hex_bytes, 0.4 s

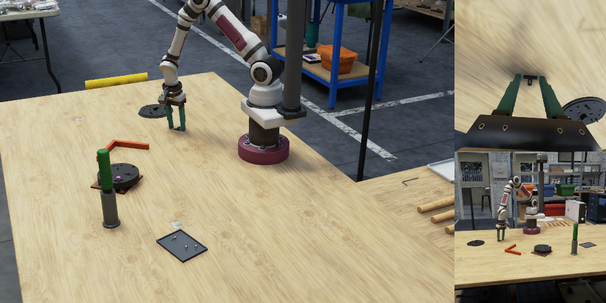R -188 832 1848, 5 99 11, -90 0 44, 40. Camera 1605, 0 45 89, 100 1 0

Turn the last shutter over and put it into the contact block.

7F9804807800800800FF9
